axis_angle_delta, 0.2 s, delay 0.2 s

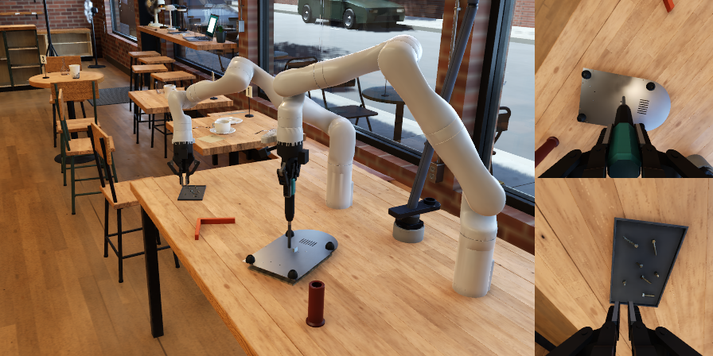R 551 -666 830, 10 26 -96, -94 34 -1, 10. L 422 -56 990, -1 1 -100, -78 -62 0, 27. Camera 1146 1254 1576, -42 -84 -35, -90 44 0

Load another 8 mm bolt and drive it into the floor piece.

right position: 0.0 0.1 -2.6; rotation: 0.23 0.39 0.89 0.3
left position: -0.1 0.1 -0.5; gripper: 1.7
